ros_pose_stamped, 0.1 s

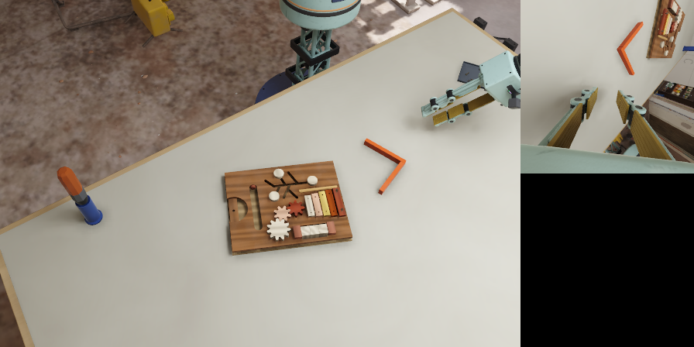R 626 -53 84, -42 -51 -75, -39 -64 66, 50. Base. Camera 1098 -937 1103, -47 29 -83, 54 84 -1
pose: {position: {x: 0.6259, y: -0.0525, z: 0.0841}, orientation: {x: 0.895, y: -0.271, z: -0.138, w: 0.327}}
gripper: {position: 0.0500}
base: {forward: 0.0000, left: 0.0000, turn_left: 0.000}

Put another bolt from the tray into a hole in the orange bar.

pose: {position: {x: 0.6212, y: -0.0282, z: 0.0831}, orientation: {x: 0.908, y: -0.189, z: -0.153, w: 0.342}}
